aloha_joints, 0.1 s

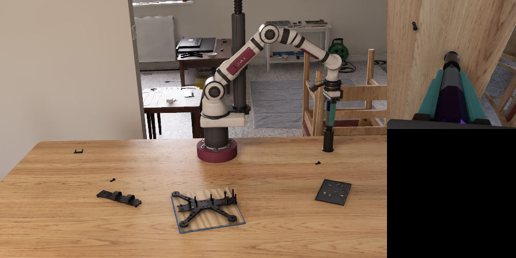R joints -93 40 84 -18 67 -26, -23 463 130, 0 0 -100, -98 -19 0, 28. Camera 1703 94 830, -92 -10 -38, -9 99 -6
[-1.621, 0.693, 1.461, -0.323, 1.163, -0.453, 0.35]

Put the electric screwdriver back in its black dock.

[-1.621, 0.706, 1.468, -0.314, 1.138, -0.446, 0.00]
